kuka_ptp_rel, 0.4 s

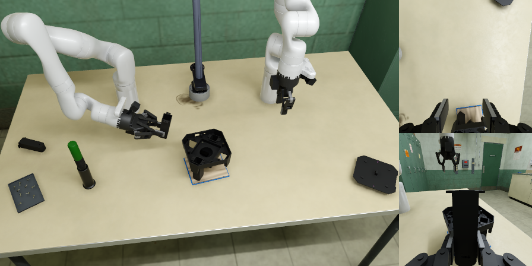R joints -45 49 -18 136 107 -62 0, 385 -191 186, 26 94 -23, 96 -27 0, 29. L joints 41 9 33 103 -5 69 -97, 408 246 281, 0 0 -100, 100 0 0, 53. Camera 1292 -143 1121, -68 7 -73, 12 99 -1

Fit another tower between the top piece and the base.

R: PTP_REL {A1 1.30, A2 10.58, A3 2.42, A4 -8.53, A5 15.84, A6 -10.62, A7 -1.33}
R: GRIP(19.6)
